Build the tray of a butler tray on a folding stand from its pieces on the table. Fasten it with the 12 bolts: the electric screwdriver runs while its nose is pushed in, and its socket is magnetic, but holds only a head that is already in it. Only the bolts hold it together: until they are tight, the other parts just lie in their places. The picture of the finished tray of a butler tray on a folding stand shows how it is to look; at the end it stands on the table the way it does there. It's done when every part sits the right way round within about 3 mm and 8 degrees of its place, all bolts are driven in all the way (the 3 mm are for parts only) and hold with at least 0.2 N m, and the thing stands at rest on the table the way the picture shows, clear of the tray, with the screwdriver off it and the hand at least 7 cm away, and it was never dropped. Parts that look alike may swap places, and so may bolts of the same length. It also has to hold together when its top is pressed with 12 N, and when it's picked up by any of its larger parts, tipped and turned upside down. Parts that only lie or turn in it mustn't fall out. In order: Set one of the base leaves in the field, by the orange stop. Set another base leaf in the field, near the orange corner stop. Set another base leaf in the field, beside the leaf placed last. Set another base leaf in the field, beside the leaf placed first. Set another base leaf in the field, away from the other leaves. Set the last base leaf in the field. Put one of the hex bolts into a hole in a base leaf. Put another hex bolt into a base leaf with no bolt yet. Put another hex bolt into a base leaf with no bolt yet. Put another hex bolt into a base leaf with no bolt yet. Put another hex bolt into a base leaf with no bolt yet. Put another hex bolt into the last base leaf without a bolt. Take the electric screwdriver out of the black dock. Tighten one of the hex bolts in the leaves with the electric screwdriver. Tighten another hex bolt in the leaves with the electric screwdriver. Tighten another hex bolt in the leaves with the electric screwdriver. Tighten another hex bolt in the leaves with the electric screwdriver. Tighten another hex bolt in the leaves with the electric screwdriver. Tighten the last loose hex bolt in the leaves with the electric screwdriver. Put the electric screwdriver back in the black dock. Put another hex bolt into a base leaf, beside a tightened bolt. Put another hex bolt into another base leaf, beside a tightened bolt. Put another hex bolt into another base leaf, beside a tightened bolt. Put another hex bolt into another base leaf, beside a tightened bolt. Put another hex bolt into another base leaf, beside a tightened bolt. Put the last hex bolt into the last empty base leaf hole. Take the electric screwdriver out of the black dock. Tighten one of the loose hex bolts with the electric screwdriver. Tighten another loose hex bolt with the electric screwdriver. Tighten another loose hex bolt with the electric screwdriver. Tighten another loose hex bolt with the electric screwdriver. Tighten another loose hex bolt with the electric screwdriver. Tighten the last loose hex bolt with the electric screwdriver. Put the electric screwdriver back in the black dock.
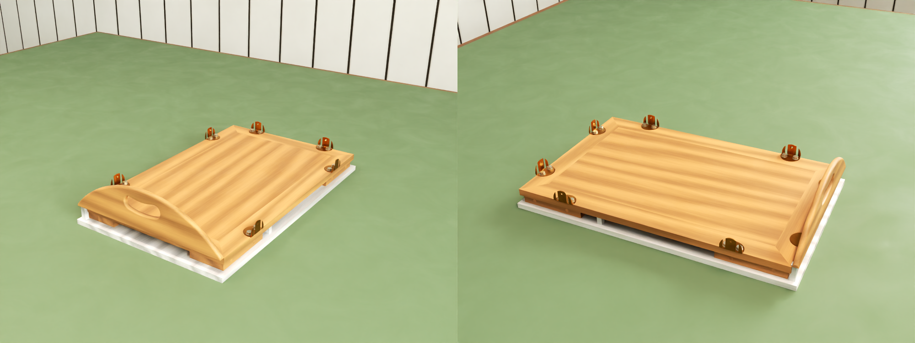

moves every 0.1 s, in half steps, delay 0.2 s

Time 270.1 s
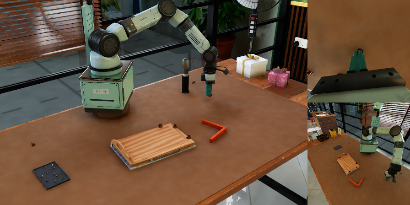C527 R571713684500600500490500401001e514598700

R483496441500538500500e509486474
R484496440500540500500
R485496442500540500500
R484498447499538502500
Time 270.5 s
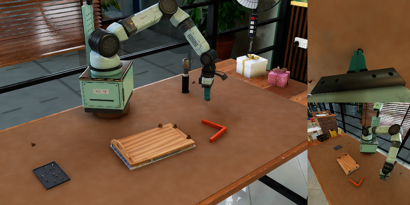C527 R567712671500600500465500406001e515596696

R486498448500538500500
R486498451500538500500
R486496454500538500500
R486496454499538502500
